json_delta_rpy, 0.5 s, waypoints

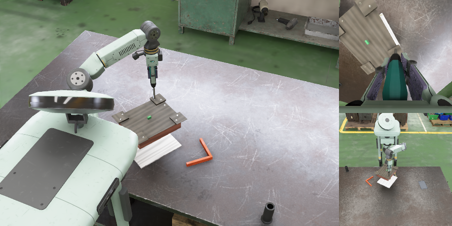R 744 23 329, 0 -1 -100, 88 47 0, 27. Base. Camera -530 -610 1448, 67 29 -69, 39 -92 -1

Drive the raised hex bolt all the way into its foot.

{"arm": {"position": {"x": 0.2, "y": -0.1, "z": -3.1}, "rotation": {"roll": -0.1, "pitch": 0.3, "yaw": -0.3}, "grip": 0.00}, "base": {"forward": -0.1, "left": -0.1, "turn_left": 0.0}}
